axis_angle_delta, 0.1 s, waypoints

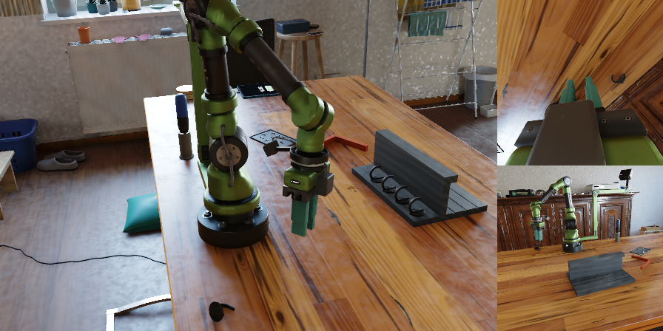R 92 -256 911, -9 -4 -100, -70 -71 9, 22. Camera -171 -1057 1447, 18 88 -44, 97 -22 -4

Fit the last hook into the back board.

position: -5.1 -1.6 0.0; rotation: -0.21 0.11 -0.97 4.6
